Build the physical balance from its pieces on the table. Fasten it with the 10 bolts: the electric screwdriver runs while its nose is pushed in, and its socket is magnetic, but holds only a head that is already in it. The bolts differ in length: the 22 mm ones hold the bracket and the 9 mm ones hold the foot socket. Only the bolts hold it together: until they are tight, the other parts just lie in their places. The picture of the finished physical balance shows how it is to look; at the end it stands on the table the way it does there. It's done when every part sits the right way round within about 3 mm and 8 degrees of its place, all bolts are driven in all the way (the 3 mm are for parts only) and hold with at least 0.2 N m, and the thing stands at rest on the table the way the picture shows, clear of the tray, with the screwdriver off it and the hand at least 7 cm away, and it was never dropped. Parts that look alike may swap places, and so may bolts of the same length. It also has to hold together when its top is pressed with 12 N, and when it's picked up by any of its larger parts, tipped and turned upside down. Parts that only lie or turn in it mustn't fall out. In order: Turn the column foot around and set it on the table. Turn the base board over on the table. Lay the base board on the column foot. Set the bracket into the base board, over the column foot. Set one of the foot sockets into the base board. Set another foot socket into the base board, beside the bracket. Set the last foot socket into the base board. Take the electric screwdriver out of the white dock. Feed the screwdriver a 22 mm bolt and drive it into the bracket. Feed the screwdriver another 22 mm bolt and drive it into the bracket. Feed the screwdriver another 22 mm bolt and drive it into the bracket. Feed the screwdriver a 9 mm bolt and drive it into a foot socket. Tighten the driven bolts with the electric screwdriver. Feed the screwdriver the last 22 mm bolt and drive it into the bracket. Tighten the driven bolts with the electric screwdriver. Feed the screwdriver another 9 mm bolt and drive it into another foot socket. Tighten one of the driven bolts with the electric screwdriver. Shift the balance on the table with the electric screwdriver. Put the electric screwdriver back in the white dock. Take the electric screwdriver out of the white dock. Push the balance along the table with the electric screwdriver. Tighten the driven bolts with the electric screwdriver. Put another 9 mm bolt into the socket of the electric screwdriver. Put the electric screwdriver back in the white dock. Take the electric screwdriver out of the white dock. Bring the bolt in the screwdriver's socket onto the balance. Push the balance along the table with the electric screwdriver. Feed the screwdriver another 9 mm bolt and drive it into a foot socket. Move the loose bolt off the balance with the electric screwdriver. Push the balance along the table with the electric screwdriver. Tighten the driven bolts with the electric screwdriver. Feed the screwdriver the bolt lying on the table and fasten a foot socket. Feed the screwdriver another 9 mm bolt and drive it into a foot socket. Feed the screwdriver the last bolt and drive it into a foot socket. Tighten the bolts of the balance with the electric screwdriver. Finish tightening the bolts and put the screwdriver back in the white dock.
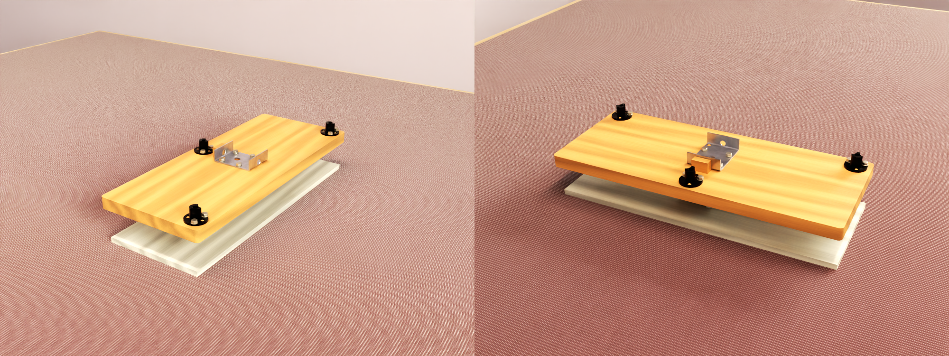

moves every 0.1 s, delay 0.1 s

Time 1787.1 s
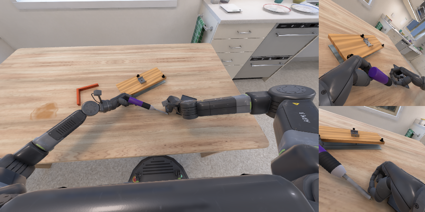C558 R515644336462592502502498600000t517540606i519551608m507543571r490540563l478539558e607575300 L472630336593535489496481402000t515443617i522453621m505457619r490457556l477459550e386602250 E497553

Lt502496498
Li500503499
Lm500499501
Lt502497499m500500501
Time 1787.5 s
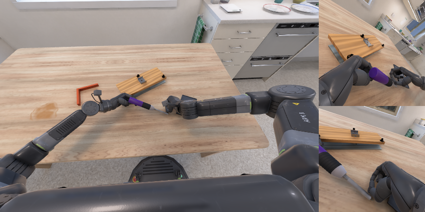C558 R515644336462592502502498600000t517540606i519551608m507543571r490540563l478539558e607575300 L472630336593535489496481402000t516441616i522455621m505458619r490457555l478459550e386602250 E497553

hold
hold
Li498503499m500501500
hold
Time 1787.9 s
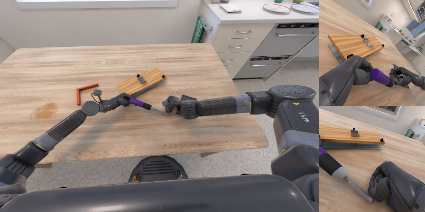C558 R515644336462592502502498600000t517540606i519551608m507543571r490540563l478539558e607575300 L472630336593535489496481402000t516438615i523455621m505458620r490457555l477459550e386602250 E497553

hold
R501498499 L500498498i499502499
R503497499t500500499i500502500m500500501r500500501 L500497494
R504494499t500497500i499506500m500500503r500500503l501500502 L499495489t502499500
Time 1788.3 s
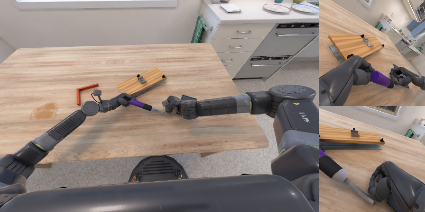C557 R509635336462592503504498600000t517540606i519551607m507543571r490540563l478539558e601567300 L465622336593535488495481402000t515438615i522456621m505459619r490457555l478459550e378594251 E497553

R500499499t500495500i499508500 L501499499
hold
Li499502499
R501499500
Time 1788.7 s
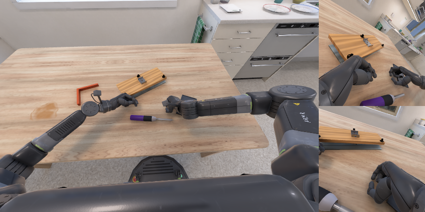C558 R515643336462592502503498600000t517536606i518558607m507543574r490540566l479539559e607575300 L472630335593535489495481402000t515438615i521456621m505459619r490457555l478459550e386602250 E497553

Li500503499
hold
hold
hold
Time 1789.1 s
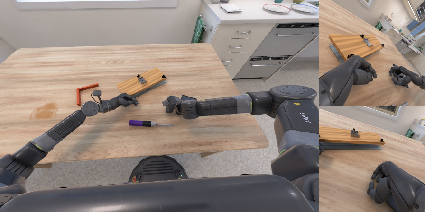C558 R515643336462592502502498600001t517535606i518559607m507543574r490540566l479539560e608575300 L472630335593535489496481402000t515438616i522457621m505459619r490457555l478459550e386602250 E497553

Lt502498499i499502500
hold
Li499502499
Li499503498m500501500
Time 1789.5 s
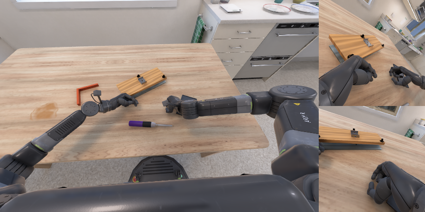C558 R515643336462592502502498600001t517535606i518559607m507543574r490540566l479539560e608575300 L472630335593535489496481402000t515438616i522456622m505459619r490457555l478459550e386602250 E497553

hold
hold
hold
hold
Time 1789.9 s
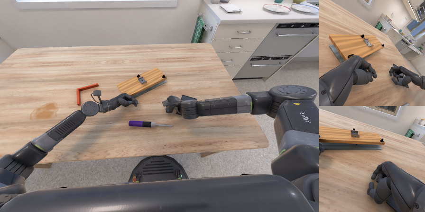C558 R515643336462592502503498600001t517535606i518559607m507543574r490540566l479539560e608575300 L472630335593535489496481402000t515438615i522457621m505460619r490457555l478459550e386602250 E497553

hold
hold
hold
hold
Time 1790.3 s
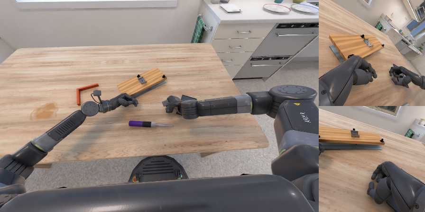C558 R515643336462592502503498600001t517535606i518559607m507543574r490540566l479539560e608575300 L472630335593535489496481402000t515438615i522457621m505460619r490457555l478459550e386602250 E497553

hold
hold
hold
hold
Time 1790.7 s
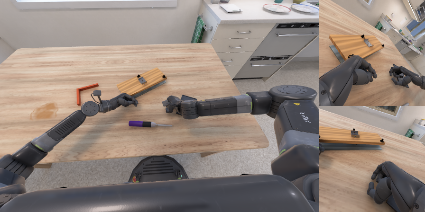C558 R515643336462592502503498600001t517535606i518559607m507543574r490540566l479539560e608575300 L472630335593535489496481402000t515438615i522457621m505460619r490457555l478459550e386602250 E497553

hold
hold
hold
hold
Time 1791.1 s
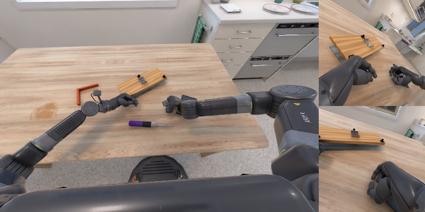C558 R515643336462592502502498600001t517535606i518559607m507543574r490540566l479539560e608575300 L472630335593535489496481402000t515438615i522457621m505460619r490457555l478459550e386602250 E497553

hold
hold
hold
hold
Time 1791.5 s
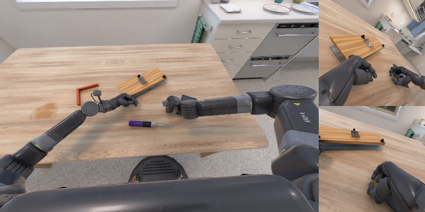C558 R515643336462592502502498600001t517535606i518559607m507543574r490540566l479539560e608575300 L472630335593535489496481402000t515438615i522457621m505460619r490457555l478459550e386602250 E497553

hold
hold
hold
hold
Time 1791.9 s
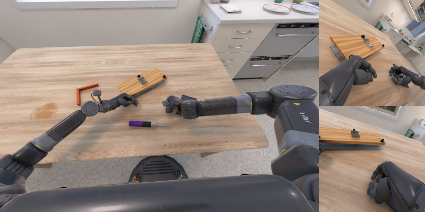C558 R515643336462592502502498600001t517535606i518559607m507543574r490540566l479539560e608575300 L472630335593535489496481402000t515438615i522457621m505460619r490457555l478459550e386602250 E497553

L500498499
R501497499 L499498496
R503495499 L499497493t502499499
R506490499 L499494488t501505503i500498501m500496502r500501502l501500502
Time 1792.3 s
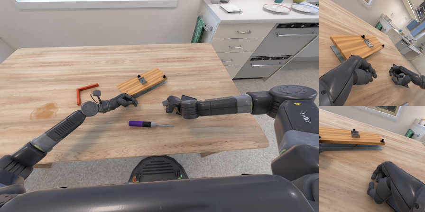C558 R515643336462592502502498600001t517535606i518559607m507543574r490540566l479539560e608575300 L472630334593535489496481402000t515438615i522457621m505460619r490457555l478459550e386602249 E497553

R509485499 L499489485t500516507i502492503m501490504r500501504l501501503
R513478500 L497482484t500526508i502487503m501482505r500502509l500501505
R516474500e516480492 L496475486t499522508i502490503m501487505r500501505l500501504
R519471500 L495470489t499527508i502485504m501482506r500501505l500501505
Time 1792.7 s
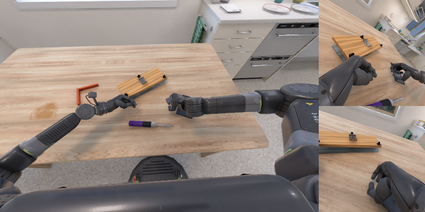C558 R520635336462592503503498600001t517535606i518559607m507543574r490540566l479539560e613569297 L470623328593536489496481402000t516441616i522455621m505457618r490459563l478460555e380596245 E497553

R520471500 L495468490t499524508i502486504m501484507r500501503l501501504
R520472500 L495468491t499528508i502484504m501479507
R518474499 L495471492t499525509i503485505m501483508
R513480498 L497477494t499529509i503484506m501483508
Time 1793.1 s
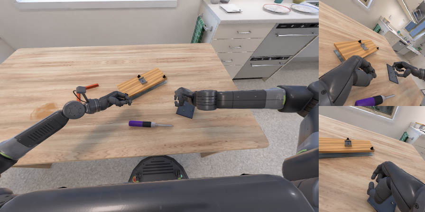C558 R528624336462592503503498600001t517535606i518559607m507543574r490540566l479539560e621562292 L468611325593536489496481402000t516443615i521456618m505455616r490460566l479461559e376588243 E497553

R508487498 L499485497t499530509i504474507m501479508
R504494499 L500492499t499537509i503471507m501474509
Li503475507
Lm501477509
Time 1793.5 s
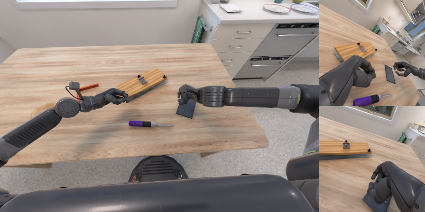C558 R530621336462592503502498600001t517535606i518559607m507543574r490540566l479539560e623560290 L468607325593536489496481402000t517444615i521456616m505451616r490460566l479461559e374586243 E497553

Lt499533509i503476508m501482506
Lt499535510i503476509m500492501
hold
Li502476509
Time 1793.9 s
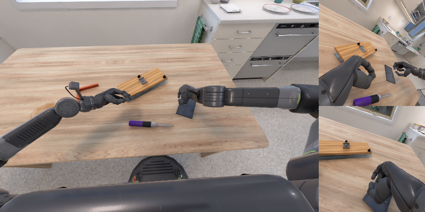C558 R530621336462592502502498600001t517535606i518559607m507543574r490540566l479539560e623560290 L468607324593535489496481402000t515446614i521457615m506427625r490460566l479461559e374586243 E497553

hold
hold
hold
hold
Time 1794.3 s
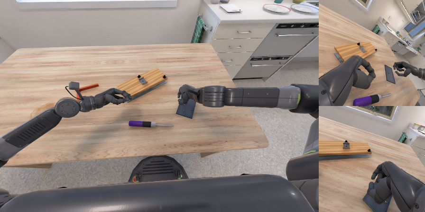C558 R530621336462592502502498600001t517535606i518559607m507543574r490540566l479539560e623560290 L468607324593535489496481402000t515446614i520457616m506426625r490460566l479461559e374586243 E497553

hold
hold
hold
hold
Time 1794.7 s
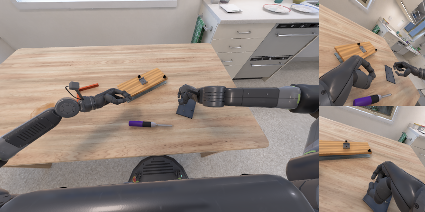C558 R530621336462592502502498600001t517535606i518559607m507543574r490540566l479539560e623560290 L468607324593535489496481402000t515446614i520457616m506426625r490460566l479461559e374586243 E497553

hold
hold
hold
hold
